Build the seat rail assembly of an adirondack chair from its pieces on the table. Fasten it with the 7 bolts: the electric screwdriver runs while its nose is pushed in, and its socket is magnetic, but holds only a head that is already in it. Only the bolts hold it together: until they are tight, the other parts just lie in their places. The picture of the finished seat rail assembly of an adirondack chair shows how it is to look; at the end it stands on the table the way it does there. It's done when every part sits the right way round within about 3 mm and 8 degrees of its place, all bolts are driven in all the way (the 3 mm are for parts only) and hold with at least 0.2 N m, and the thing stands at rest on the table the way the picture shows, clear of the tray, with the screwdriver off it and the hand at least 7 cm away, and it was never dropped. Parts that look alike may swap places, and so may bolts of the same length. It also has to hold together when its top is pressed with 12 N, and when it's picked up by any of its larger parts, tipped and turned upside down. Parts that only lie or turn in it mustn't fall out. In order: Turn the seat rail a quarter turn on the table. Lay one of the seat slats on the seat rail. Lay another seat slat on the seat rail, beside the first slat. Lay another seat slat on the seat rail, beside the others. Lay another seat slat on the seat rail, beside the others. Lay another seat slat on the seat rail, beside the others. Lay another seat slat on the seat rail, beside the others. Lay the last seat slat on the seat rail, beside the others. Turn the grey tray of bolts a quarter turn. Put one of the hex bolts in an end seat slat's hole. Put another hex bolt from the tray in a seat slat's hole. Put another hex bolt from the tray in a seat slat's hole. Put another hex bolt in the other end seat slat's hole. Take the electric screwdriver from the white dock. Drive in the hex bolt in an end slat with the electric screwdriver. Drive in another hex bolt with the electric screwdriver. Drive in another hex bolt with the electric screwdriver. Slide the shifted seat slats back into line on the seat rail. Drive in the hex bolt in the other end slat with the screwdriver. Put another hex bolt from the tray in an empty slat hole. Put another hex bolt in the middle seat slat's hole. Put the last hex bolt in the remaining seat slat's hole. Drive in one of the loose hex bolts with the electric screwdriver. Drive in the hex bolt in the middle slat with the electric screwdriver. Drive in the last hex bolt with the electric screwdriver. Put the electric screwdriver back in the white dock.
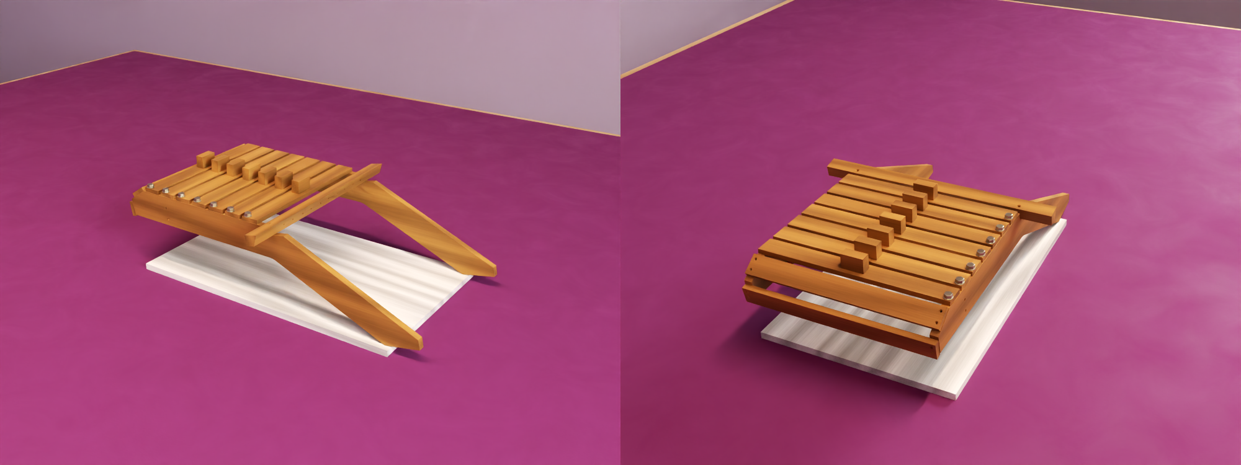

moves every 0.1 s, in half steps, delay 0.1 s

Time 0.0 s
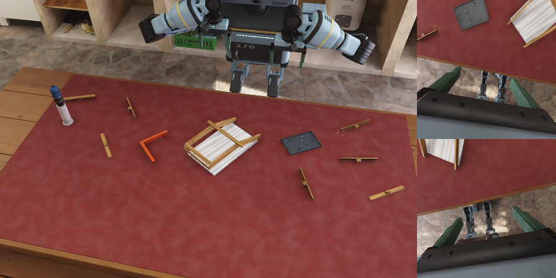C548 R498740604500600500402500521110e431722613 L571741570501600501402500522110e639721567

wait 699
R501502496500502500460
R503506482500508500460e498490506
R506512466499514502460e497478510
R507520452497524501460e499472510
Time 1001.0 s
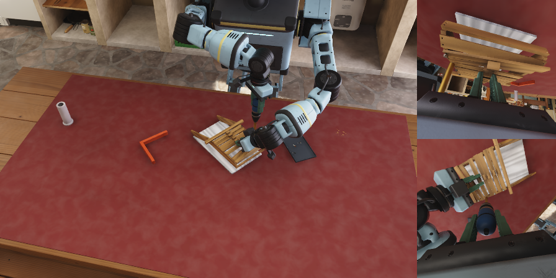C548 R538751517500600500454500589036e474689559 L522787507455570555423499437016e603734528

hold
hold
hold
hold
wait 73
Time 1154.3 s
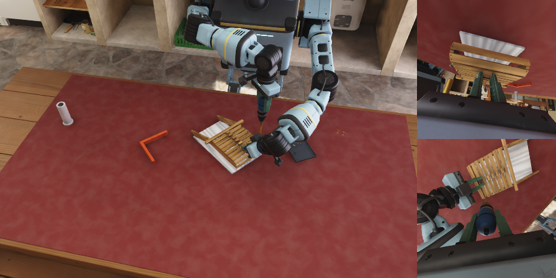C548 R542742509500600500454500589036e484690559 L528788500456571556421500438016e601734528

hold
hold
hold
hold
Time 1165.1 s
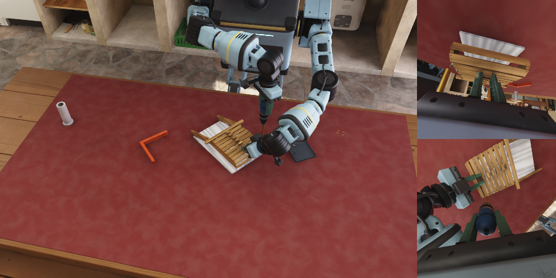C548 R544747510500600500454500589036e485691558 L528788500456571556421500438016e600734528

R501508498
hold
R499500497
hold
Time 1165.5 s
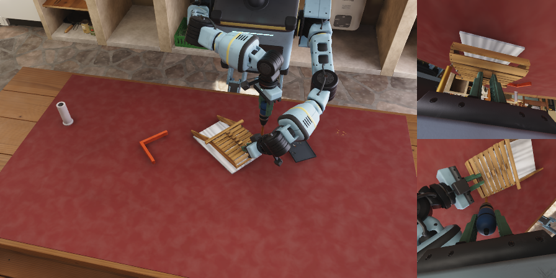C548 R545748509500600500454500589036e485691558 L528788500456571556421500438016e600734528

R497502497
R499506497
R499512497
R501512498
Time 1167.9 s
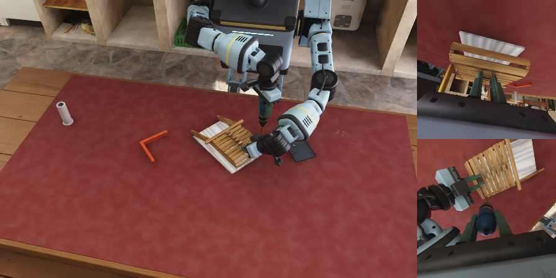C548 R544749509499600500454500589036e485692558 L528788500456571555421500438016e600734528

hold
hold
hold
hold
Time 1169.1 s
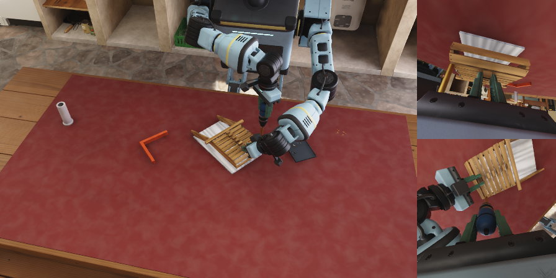C548 R544750509499600500454500589036e485692558 L528788500456571555421500438016e600734528

hold
R500510500
R501510498
R501512498
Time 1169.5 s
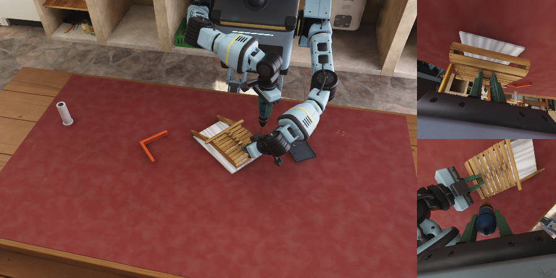C548 R544750510500600499454500589036e484692558 L528788500456571555421500438016e600734528

hold
hold
hold
R501512498
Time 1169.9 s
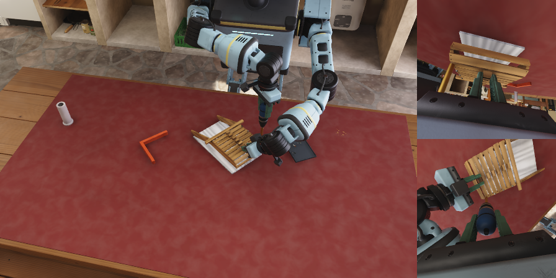C548 R544750510500600499454500589036e484692558 L528788500456571555421500438016e600734528

hold
hold
hold
hold
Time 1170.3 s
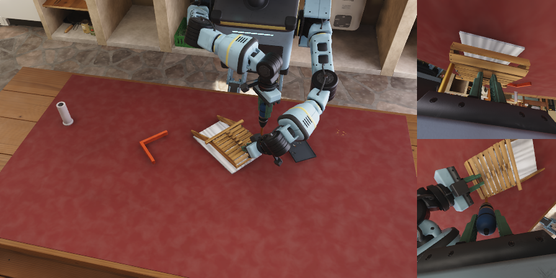C548 R544750509500600500454500589036e484693558 L528788500456571555421500438016e600734528

hold
hold
hold
hold
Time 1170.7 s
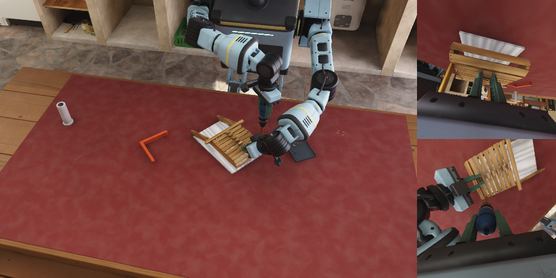C548 R544750509500600500454500589036e484693557 L528788500456571555421500438016e600734528

hold
hold
hold
hold
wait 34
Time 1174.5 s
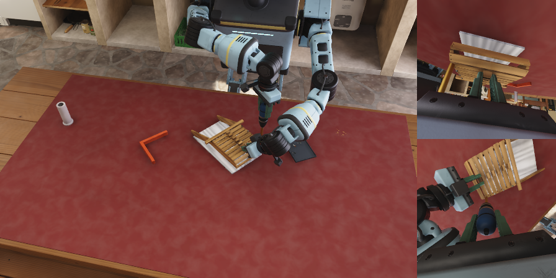C548 R544750509500600500454500589036e484693558 L528788500456571555421500438016e600734528

hold
hold
hold
hold
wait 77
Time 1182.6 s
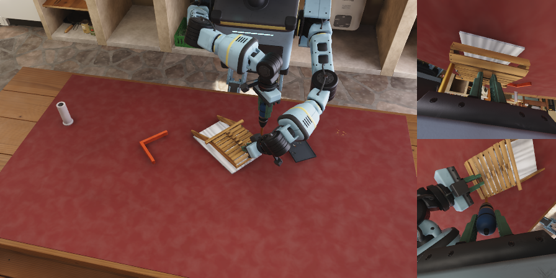C548 R544750509500600500454500589036e484693557 L528788500456571555421500438016e600734528

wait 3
R501504498
R503496499
R503492499
R503492499
R503482499
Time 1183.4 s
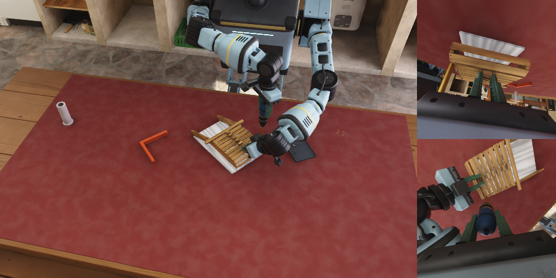C548 R544750509499600500454500589036e485692558 L528788500456571556421500438016e600734528

R503470497
R499468496 L500512500
R497470497 L500506500
R496480499 L498504499
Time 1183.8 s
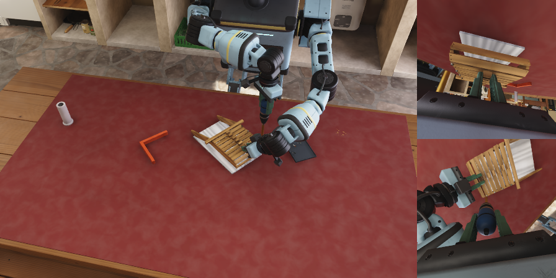C548 R545744509500600500454500589036e485690558 L528788500456571556421500438016e600734528

R498490499 L498502499498500499515
L498502499498500499510
L500502500
hold
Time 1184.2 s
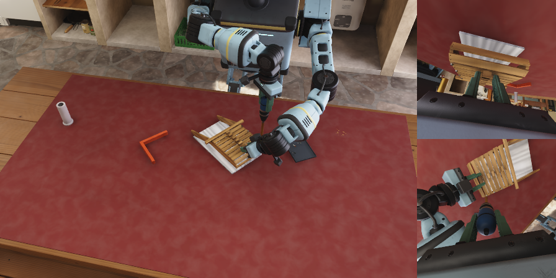C548 R544742509500600500454500589036e485689559 L527788500457571555421500438026e600734528

hold
hold
hold
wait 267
R496492501 L503490497
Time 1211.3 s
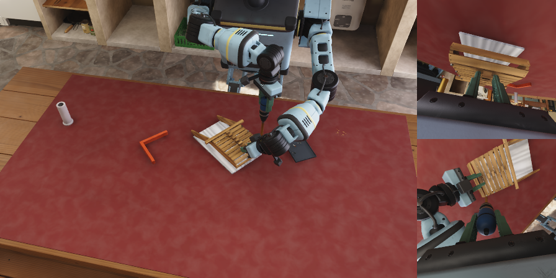C548 R544742509500600500454500589036e485689559 L528788500457571555421500438026e601734528

R487482502 L507476492
R461480503 L515458486
R432486504 L524442484
R407492503e417486512 L545438497
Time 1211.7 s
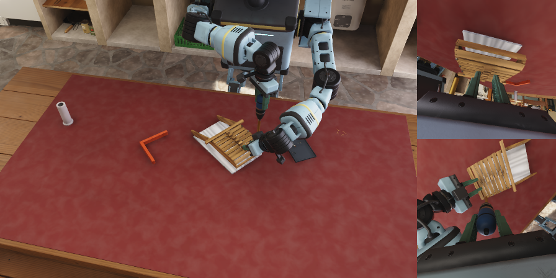C548 R539739509500600500454500589036e482688559 L530782498457571555421500438026e601731527

R396498505 L571444516499502497487
R393498509 L590462528
R393496513 L592478533498502499500
R393496515e415494532 L594492533497502497500e602484523
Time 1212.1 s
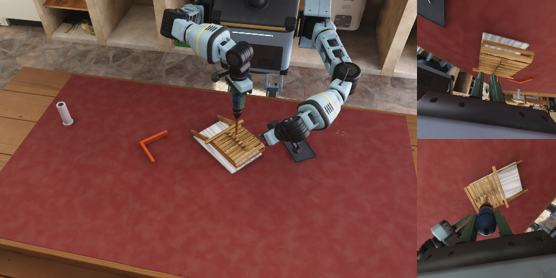C548 R516739511500600500454500589036e462686563 L546771501458573554421500439013e618725527

R393498513 L596498534
R396496512 L598508535499502497500
R396494510 L597518530499502497500
R395496509e435504541 L592534528499502497500
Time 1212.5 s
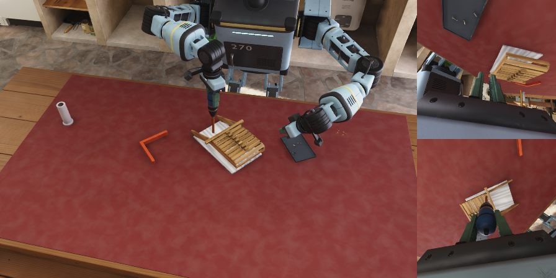C548 R493739514500600500454500589036e444686570 L566772508460575553420500440013e640723534

R394502511 L583552528499502497500e560510537
R395502509 L568570523499502497500
R393502507 L553580517497502497500
R396504505 L536582513
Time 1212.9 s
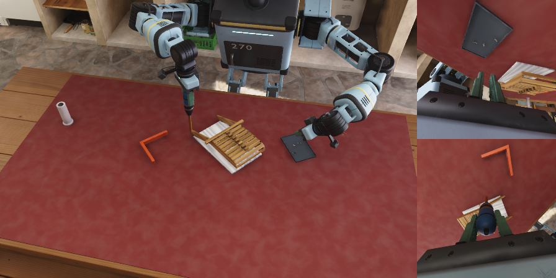C548 R470739516500600500454500589036e430688579 L583784513461576552420500440013e653726541

R397502508 L522572509
R408502507 L509556505
R419502504e475508528 L501542504
R438500504 L497524501e493504496
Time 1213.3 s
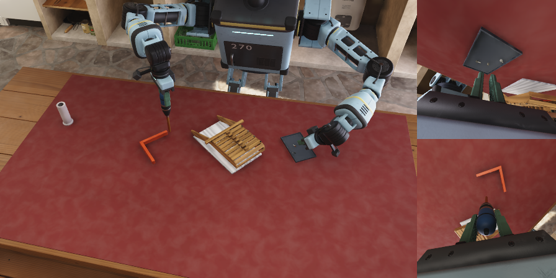C548 R449740517500600500454500589036e420692587 L586798515462577552419500441013e655732544

R453498504 L500510500
R474496502 L498500499
R489500501
R500498500
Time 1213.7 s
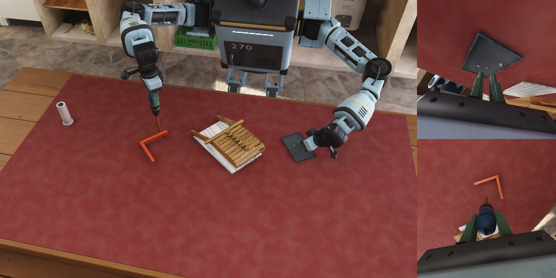C548 R440741518500600500454500589036e417693591 L586801515462577552419500441013e654732543

hold
hold
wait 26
L499502502
L494510506
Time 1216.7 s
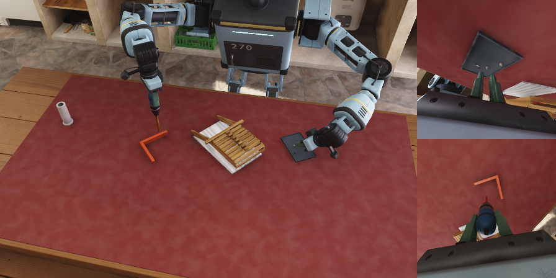C548 R440741518500600500454500589036e417693591 L586800515462577552420500441013e654732543

L490520514
L486526517500498500500
L486526517
L490522514
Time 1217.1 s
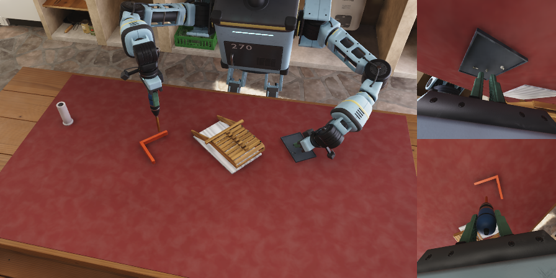C548 R440741518500600500454500589036e417693591 L584805518462577552420500440013e653734543

L493516510
L495512511
L495508509
hold
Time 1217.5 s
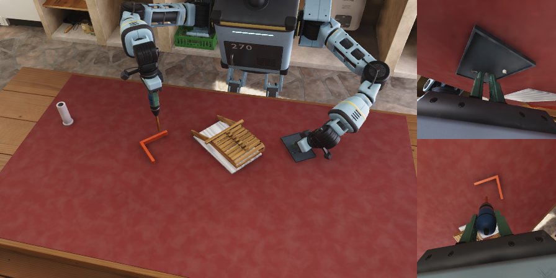C548 R440741518500600500454500589036e417693591 L582808521462577551420500440013e653736543

L499502502
hold
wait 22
L501500498
hold
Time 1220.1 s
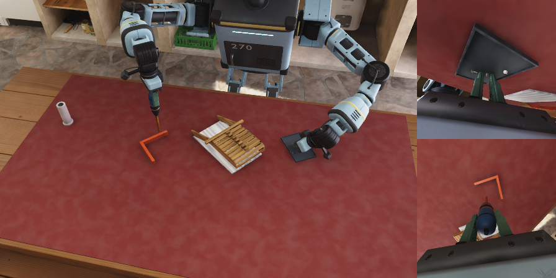C548 R440741518500600500454500589036e417693591 L582809521462577551420500440013e653736544

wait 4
L502500501500500500486
hold
hold
L500500500
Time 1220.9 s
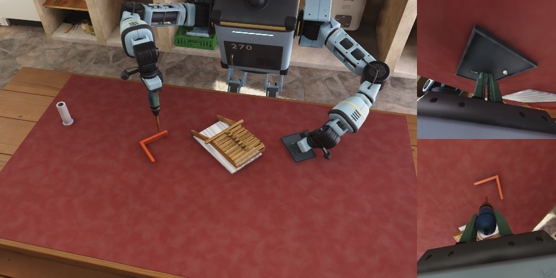C548 R440741518500600500454500589036e417693591 L582809521462577551420500440006e653736544

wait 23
L498490499
L496478501
L485470502491506503500
L471470506480514511500
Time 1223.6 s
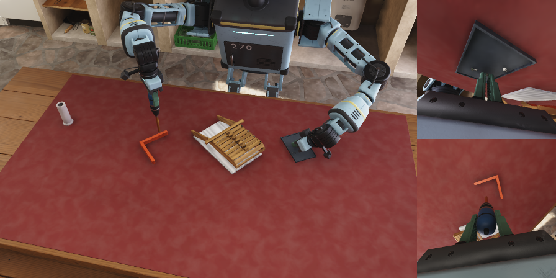C548 R440741518500600500454500589036e417693591 L582806521462577551420500440006e653735544

L457468510468520515500
L450468512461526519500
L448470511456530520500e508482502
L451474508457530518500
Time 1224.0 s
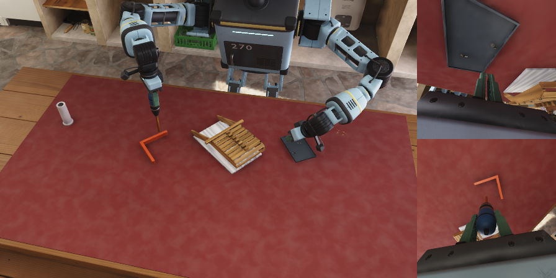C548 R440741518500600500454500589036e417693591 L573800523460583539413480454006e656732545

L455478505455532517500
L458480506454534515500
L458482506452534512500
L458484508451534510500
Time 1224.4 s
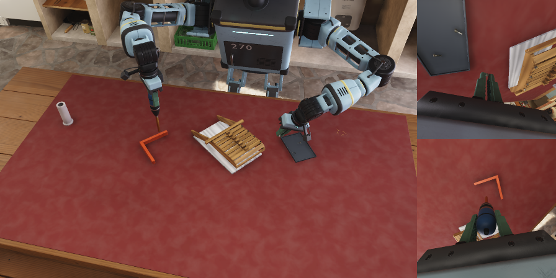C548 R440741518500600500454500589036e417693591 L564795524456588520410458486006e656730545

L456482507451534508500e489490488
L456480505450534505500
L455480505451532502500
L455478505452532500500
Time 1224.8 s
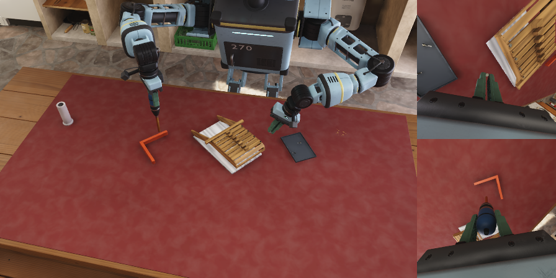C548 R440741518500600500454500589036e417693591 L554792526453588499414455526006e654729542

R500498500 L454480507451532497500
L452480506451532497500
L450478507451530495500
L448476511454528492500
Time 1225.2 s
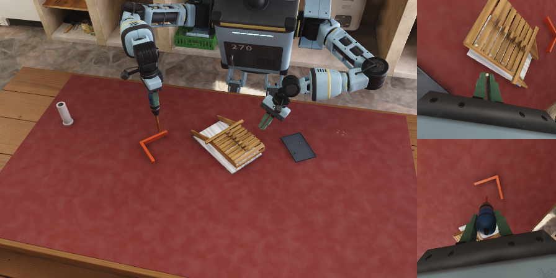C548 R440740518500600500454500589036e417693591 L544787527452585479425472560006e647729538

L448480511461522492500
L451488510468518494500e441498475
L463504505480512496500
L478520495
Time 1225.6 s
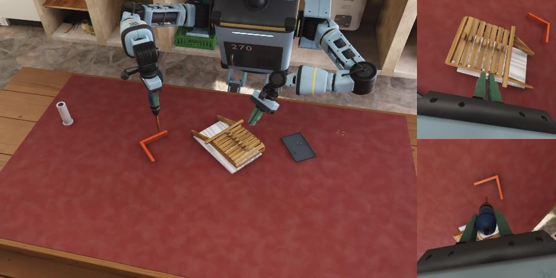C548 R440740518500600500454500589036e417693591 L533783529450579463437496577006e635729532

L489520495
L496510499
L500502500
hold
